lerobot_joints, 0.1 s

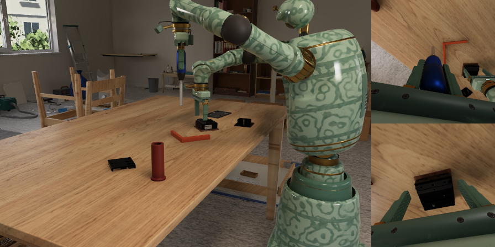R joints 108 -12 -108 57 -103 91 -5, 543 99 67, 0 0 -100, 71 -71 0, 95. L joints 148 59 -113 91 -117 133 12, 502 379 321, 0 1 -100, 50 -86 -1, 34. Torso joints 210. Base. Camera -92 1522 427, 44 -87 -25, -89 -45 0
{"right_j1.pos": 107.8, "right_j2.pos": -12.2, "right_j3.pos": -108.2, "right_j4.pos": 57.0, "right_j5.pos": -103.3, "right_j6.pos": 91.0, "right_j7.pos": -5.2, "right_grip.pos": 86, "left_j1.pos": 147.6, "left_j2.pos": 58.8, "left_j3.pos": -112.9, "left_j4.pos": 91.2, "left_j5.pos": -117.2, "left_j6.pos": 132.7, "left_j7.pos": 12.4, "left_grip.pos": 31, "t1.pos": 210.4, "forward.pos": 0.0, "left.pos": 0.0, "turn_left.pos": 0.0}

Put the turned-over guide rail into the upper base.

{"right_j1.pos": 111.1, "right_j2.pos": -11.6, "right_j3.pos": -107.1, "right_j4.pos": 58.2, "right_j5.pos": -102.1, "right_j6.pos": 93.5, "right_j7.pos": -6.1, "right_grip.pos": 86, "left_j1.pos": 147.7, "left_j2.pos": 58.8, "left_j3.pos": -112.9, "left_j4.pos": 91.1, "left_j5.pos": -117.2, "left_j6.pos": 132.8, "left_j7.pos": 12.4, "left_grip.pos": 0, "t1.pos": 210.5, "forward.pos": 0.0, "left.pos": 0.1, "turn_left.pos": 0.0}
